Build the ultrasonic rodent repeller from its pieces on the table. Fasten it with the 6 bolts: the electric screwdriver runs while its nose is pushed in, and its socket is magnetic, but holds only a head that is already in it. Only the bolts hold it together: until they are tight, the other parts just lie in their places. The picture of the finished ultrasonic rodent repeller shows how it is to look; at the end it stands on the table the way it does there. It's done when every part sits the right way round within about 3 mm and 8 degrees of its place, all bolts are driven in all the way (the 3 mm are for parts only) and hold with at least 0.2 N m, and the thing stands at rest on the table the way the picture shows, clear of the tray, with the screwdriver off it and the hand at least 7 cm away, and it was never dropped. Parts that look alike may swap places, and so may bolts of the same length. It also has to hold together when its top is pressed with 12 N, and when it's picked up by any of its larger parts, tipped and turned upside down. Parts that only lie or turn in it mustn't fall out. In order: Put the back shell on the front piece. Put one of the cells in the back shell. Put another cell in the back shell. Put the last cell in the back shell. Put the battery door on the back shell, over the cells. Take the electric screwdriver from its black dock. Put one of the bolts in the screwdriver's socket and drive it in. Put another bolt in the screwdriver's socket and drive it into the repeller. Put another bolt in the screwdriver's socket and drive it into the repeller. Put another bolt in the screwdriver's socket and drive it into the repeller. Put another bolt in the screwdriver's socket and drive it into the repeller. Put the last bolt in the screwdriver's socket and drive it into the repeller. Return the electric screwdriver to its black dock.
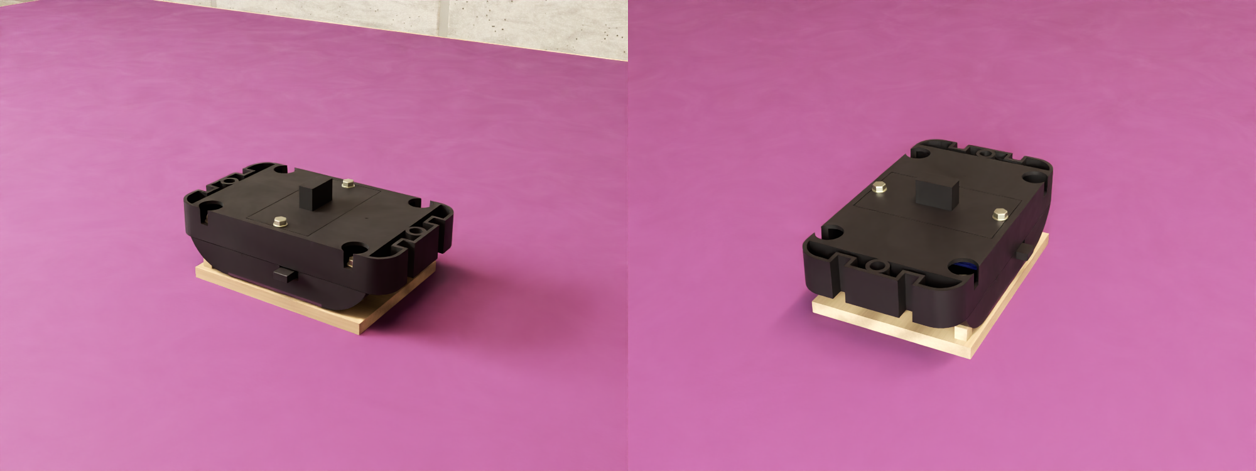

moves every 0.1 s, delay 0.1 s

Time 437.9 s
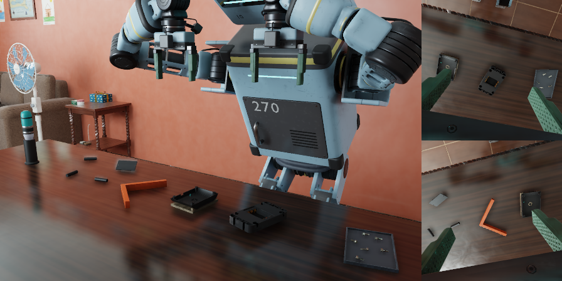C514 R477525526500600500582500443110e431505577 L543523488500600500583500444110e595504444

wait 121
B500499500
B500494500
B500486500
B500479500
B500473500
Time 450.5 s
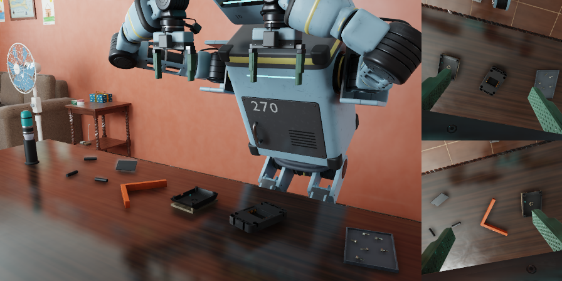C514 R475525527500600501582500443110e428505578 L541523489500600500583500444110e593504445

B500469500
B500468500
B500469500
B500473500
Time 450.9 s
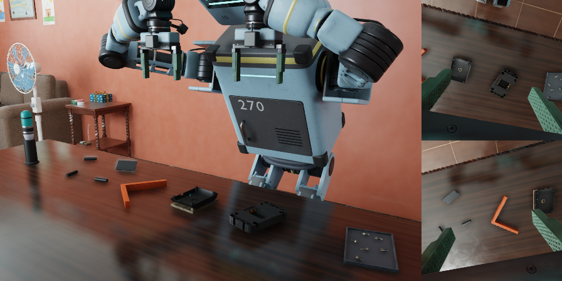C514 R464525534500600500582500443110e418505585 L530523497500600500583500444110e583504453

B500479500
B500486500
hold
hold
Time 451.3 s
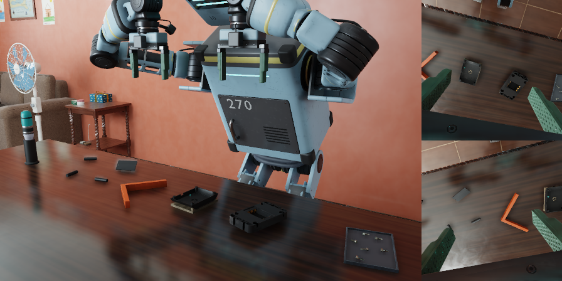C514 R456525540500600500582500443110e410505591 L522523502500600500583500444110e575504458

hold
hold
hold
hold
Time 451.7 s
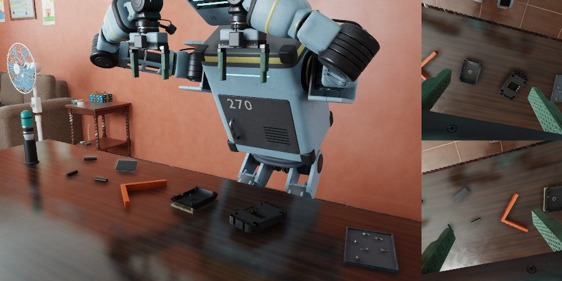C514 R456525540500600500582500443110e410505591 L522523502500600500583500444110e575504458

hold
hold
hold
hold
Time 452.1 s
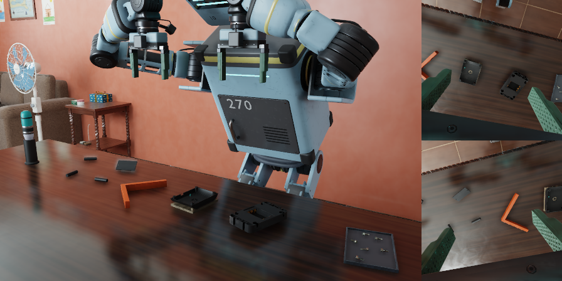C514 R456525540500600500582500443110e410505591 L522523502500600500583500444110e575504458

hold
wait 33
R496504500500500500460e499499505 L500505497500501500488e505500499
R488511500500499500460e497498516 L501514490500502500500e516499497
R478520500500499500460e495498527 L501525481500504500500e527499495
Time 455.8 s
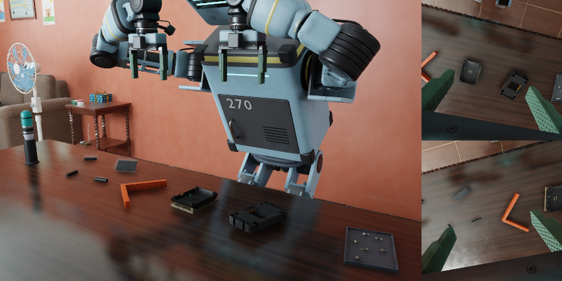C514 R455526540500600500583500444099e410505591 L522525501500600500582500443098e575504458

R469527501500498500460e495501533 L502534472500506500500e533500495
R463533501500498500460 L503539467500507500500e535502496
R460536501500498500463 L504543466500507500500e530512496
R459535501500498500500e497518525 L504542466500507501500
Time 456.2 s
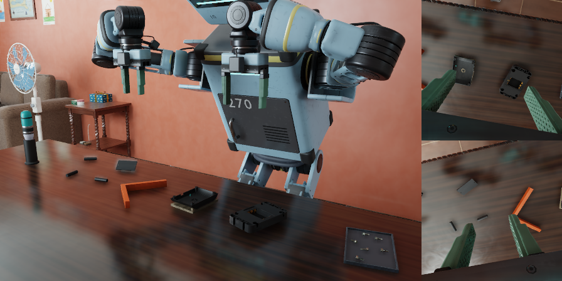C514 R441539541500600501584500446042e408507604 L523540489501600500577500436098e588504456

R460535501499498500500 L504542467500507500500e519526497
R460534501499498501500e499516520 L503542468500507500500
R459535501500498501500 L502540468499507500500
R458535500500498501500 L502542468499507500500
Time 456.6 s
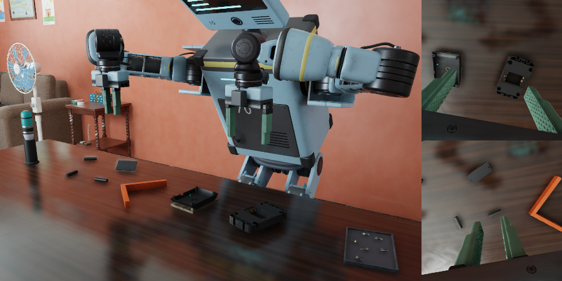C514 R424553541500600500586500449026e407515613 L524558475500600501569500428098e597515454

R459538501500498500500 L501545469500507500500
R460537502500498500500e501509510 L501541472500506501500e508517502
R461536502500497500500 L501532480
R464536501 L501523487
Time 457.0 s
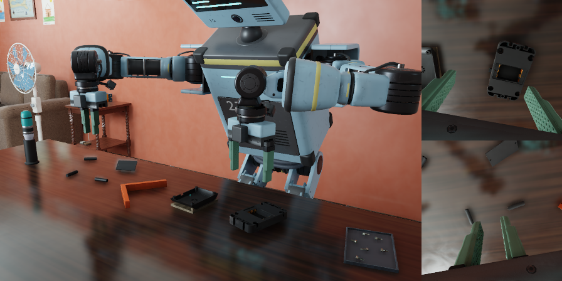C514 R406569542501600501587500452026e407520618 L525575462500600501562500422098e601524454

R468542500500498501500 L502518493
R474539499 L500509496499500500500
R483533499
R491523500
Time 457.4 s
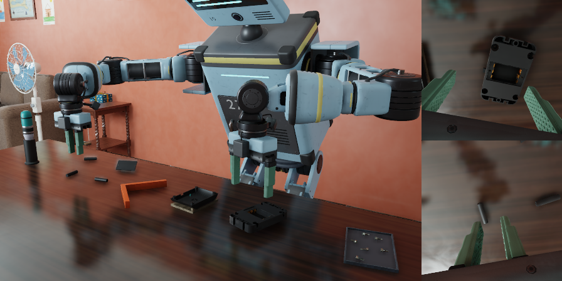C514 R393586542500600501589500454026e407525618 L525582460500600500562500422098e602527455

R495516500
R498509500
R500504500
hold
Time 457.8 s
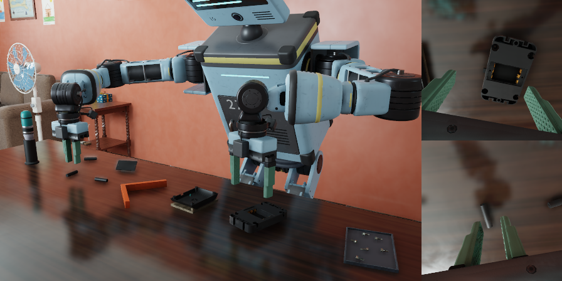C514 R391592542500600501589500454026e407527617 L525582460500600500562500422098e602527455

hold
R500500500
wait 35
L502503498
L504508496
L506514493
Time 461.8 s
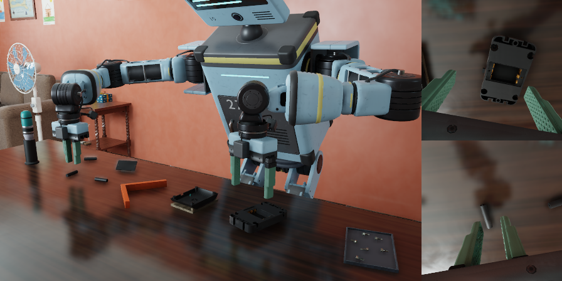C514 R391592542500600501589500454026e407527617 L525582459500600500562500422098e602527455

L508518490500499500500
L508520490
L507521491
L504519495
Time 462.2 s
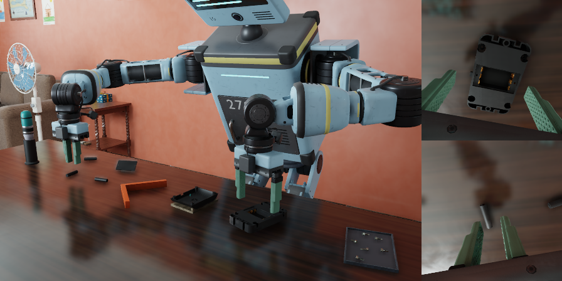C514 R392592542500600501589500454026e407527617 L529591455500600500563500422098e605530455

L502515498
L500510499
L500506500
L500504500
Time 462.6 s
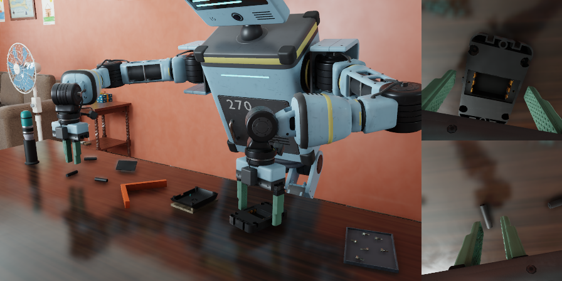C514 R392592542500600501589500454026e407527617 L529597454500600500563500422098e606533456

hold
L500501500
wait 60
L500500500500500500460
L500500500500500500460
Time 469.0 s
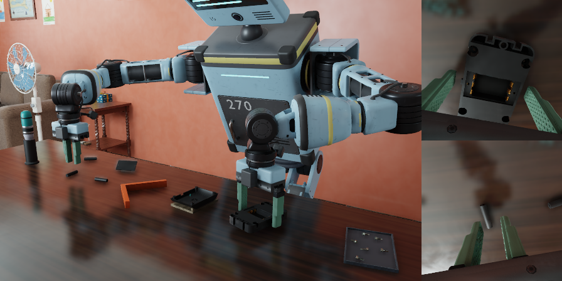C514 R392592542500600501589500454026e407527617 L529597454500600500563500422098e606533456

L500500500500500500460
L500500500500500500460
L500500500500500500490
L498493501500499500490
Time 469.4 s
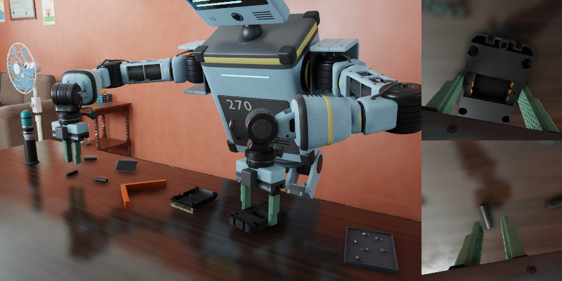C514 R392592542500600501589500454026e407527617 L529597454500600500563500422074e606533456

L495484503500497500490
L491471506500495500500
L487462510500494500500
L481463515500493500500
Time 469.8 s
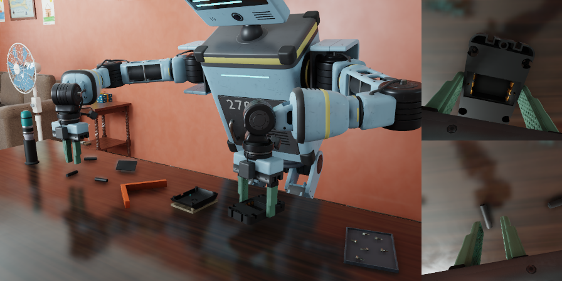C514 R392592542500600501589500454026e407527617 L527591455500600500566500425074e604531455

L474471520500492500500e474486497
L469485524500492500500
L467497525500493500500
L473508522501495500500
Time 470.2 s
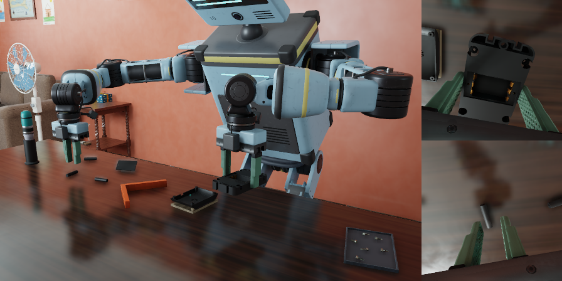C514 R391592542500600501589500454026e407527617 L517578464500600499574500433074e594526454

L482514515
L490515508
L495511504
L497506503
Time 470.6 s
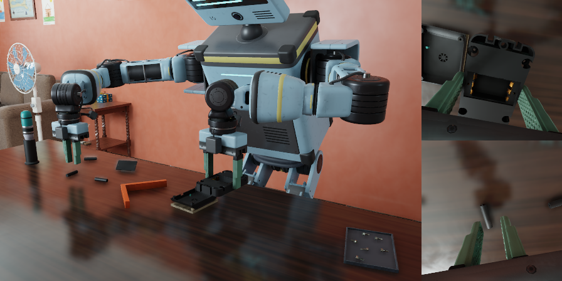C514 R392592542500600501589500454026e407527617 L509583471500600500577500436074e584529455

hold
L500500500
hold
hold
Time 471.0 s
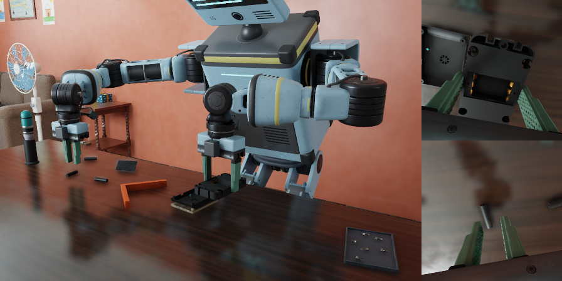C514 R392592542500600501589500454026e407527617 L508585471500600500577500436074e583530455

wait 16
L499500501
L495501504
L489501508501499501500
L483501513501499502500
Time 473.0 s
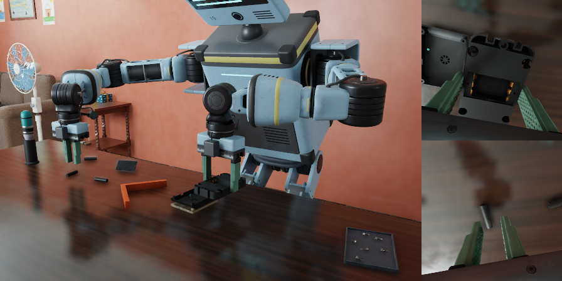C514 R392592542500600501589500454026e407527617 L507585472500600500577500436074e583530455

L479501517502500503500
L478501518502500503500
L478502517502500502500
L479505516502500502500
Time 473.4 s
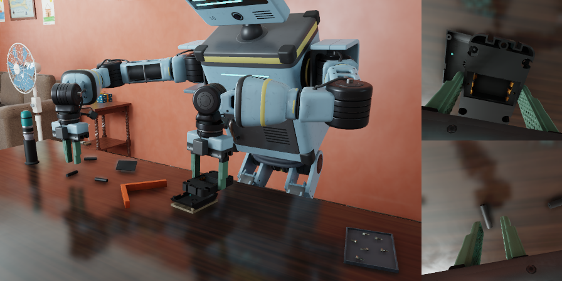C514 R392592542500600501589500454026e407527617 L499585479497600503577504437074e575531457

L482509514502500503500
L489512510
L496512504
L500509501
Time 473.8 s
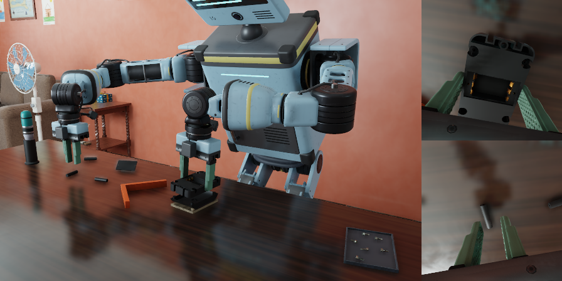C514 R391592542500600501589500454026e407527617 L492589484494600505577508437074e569534459

L500506500
L500503500
hold
hold
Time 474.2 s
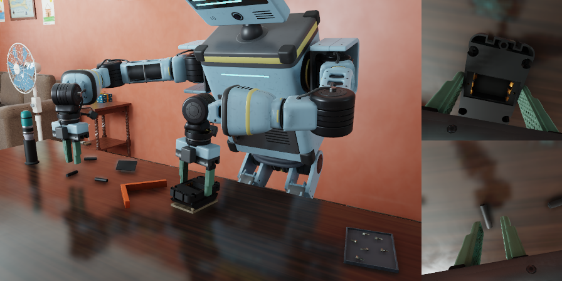C514 R392592542500600501589500454026e407527617 L491592485494600505577508437074e569536459

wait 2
L500500500
L500501500
L500503499
L500503499
L500503500
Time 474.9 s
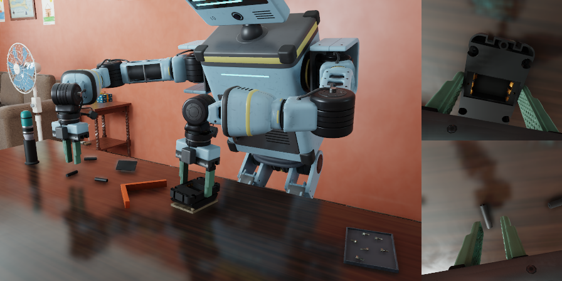C514 R392592542500600501589500454026e407527617 L491593485494600505577508437074e569536459

L500503500
hold
L500502500
L500502500
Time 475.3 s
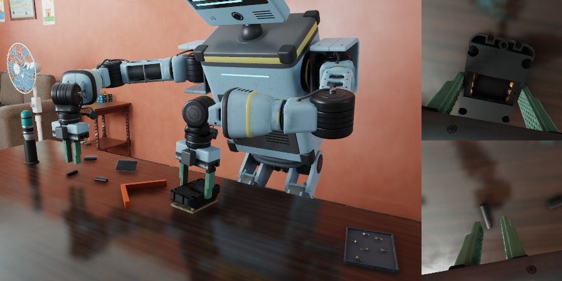C514 R392592542500600501589500454026e407527617 L491594484493600505577508437074e569537460

L500502500
L500500500
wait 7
L499500502
L498500503
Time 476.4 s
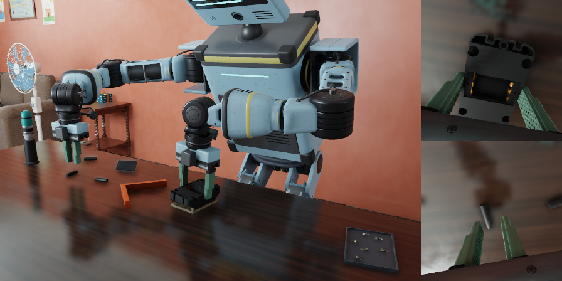C514 R392592542500600501589500454026e407527617 L491594485494600505577508437074e569537460

L498500504500500499500
L499500503499500498500
L499501502498500497500
L499501501497500496500
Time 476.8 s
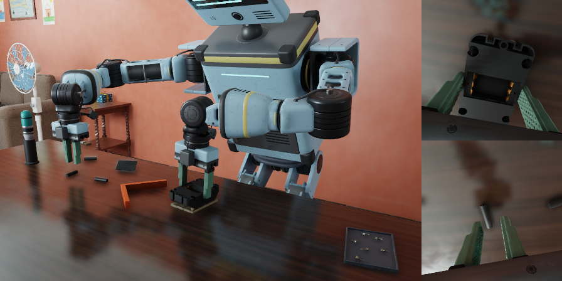C514 R392592542500600501589500454026e407527617 L491594486495600505577507437074e567537460

L499501500
L499502500
L498503499
hold
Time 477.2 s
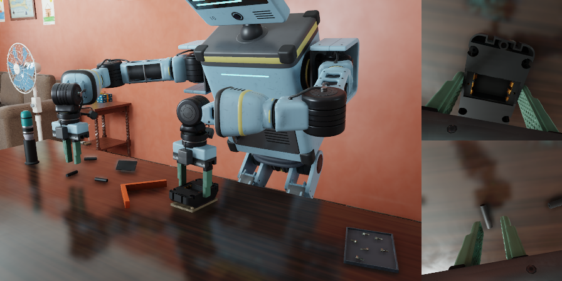C514 R392592542500600501589500454026e407527617 L491594486498600502577503437074e565536461

L498502499
hold
hold
L499500500
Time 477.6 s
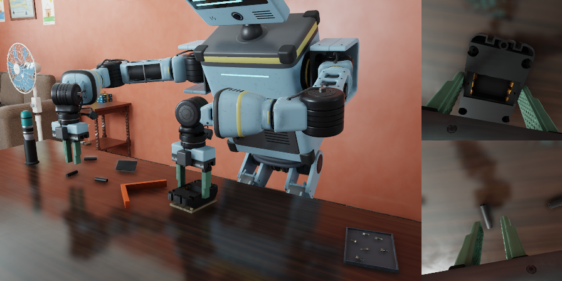C514 R391592542500600501589500454026e407527617 L490595486499600502577502437074e564536461

L498500499
hold
L499500499499500499500
L499501499
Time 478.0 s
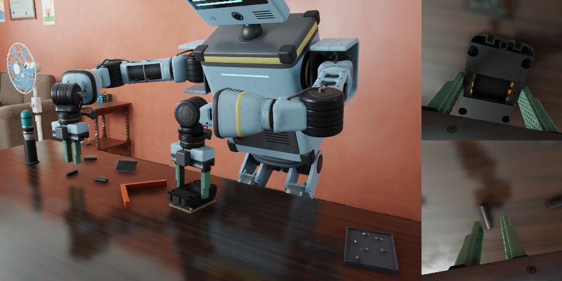C514 R392592542500600501589500454026e407527617 L489595485499600502577502437074e564536461

L500502500499500499500
L500503500499500499500
hold
hold
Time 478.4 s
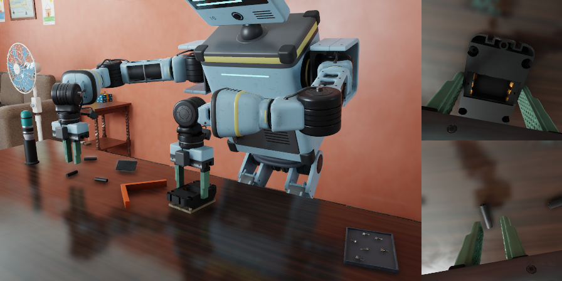C514 R392592542500600501589500454026e407527617 L489595485500600500577500437074e563536462

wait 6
L500502500
L500501500500495499500
L500501500500489500500
L500501500500481500500
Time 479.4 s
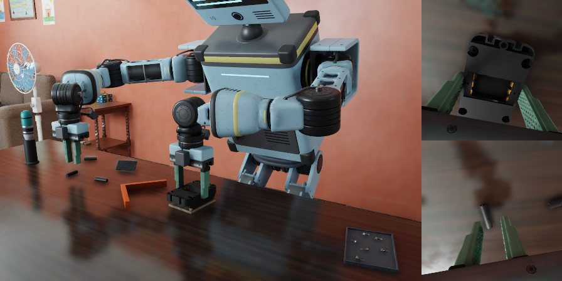C514 R392592542500600501589500454026e407527617 L489595485501600500580500441074e562536462

L500501499500475500500
L500501499500473500500
L500501499500473500500
L500501500500472500500
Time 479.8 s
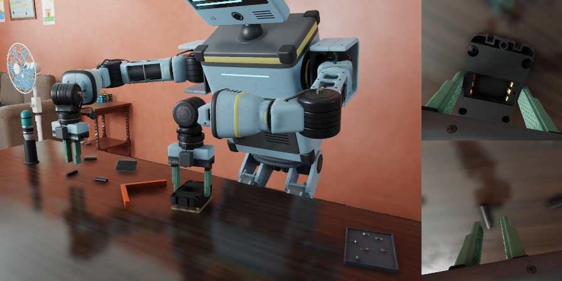C514 R392592542500600501589500454026e407527617 L489595485500600500596500472074e563537462

L500501500500472500500
L500501501500472500500
L500501501500472500500
L500501500500473500500
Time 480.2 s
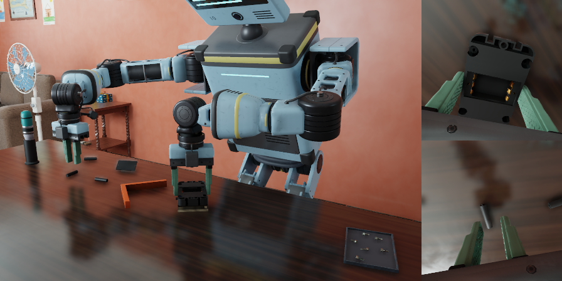C514 R392592542500600501589500454026e407527617 L489595485500600500599500513074e563539462

L500500500500473500500
L500501500500472500500
L500501500500472500500
L500501500500477500500
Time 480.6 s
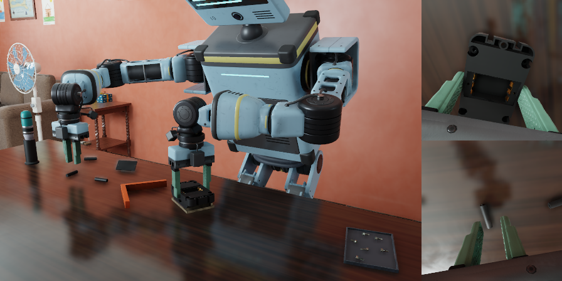C514 R392592542500600501589500454026e407527617 L489595485500600500586500552074e563540463

L499500500500483500500
L499500500500488500500
L500500500500493500500
L500500500500496500500
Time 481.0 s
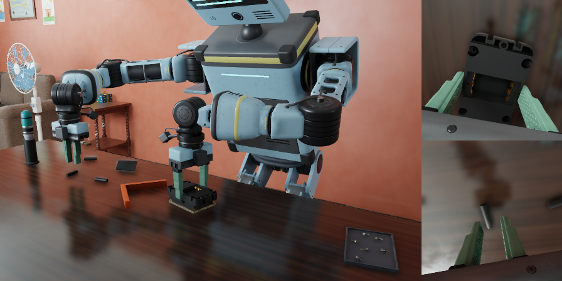C514 R392592542500600501589500454026e407527617 L489595485500600500571500570074e563542463

hold
hold
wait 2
L500501500500500500518
hold
